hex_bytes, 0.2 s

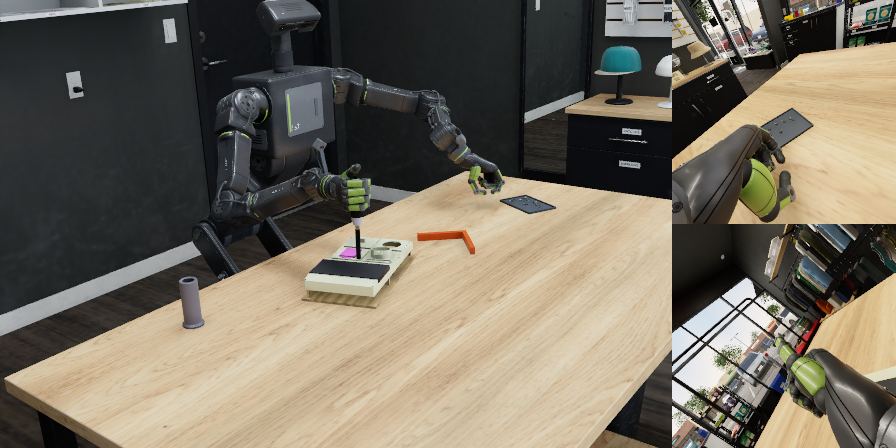R 75 496 1721, 96 -6 -28, -28 -6 -96, 0, tips 66 95 80, 22 37 74, 5 32 69, -11 31 68, -28 42 73. L 414 692 2209, 10 94 -33, -98 4 -18, 3, tips 17 -34 106, 18 -60 108, 7 -43 74, -10 -40 66, -21 -39 59. Base. Camera 731, -2 32 95, 100 6 0

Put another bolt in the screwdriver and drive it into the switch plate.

800800800800800800FFF8008008008008008008008008008008008008008008006CF6437DC83A78E734F88800800800800800800800800800800800800800800800800800800
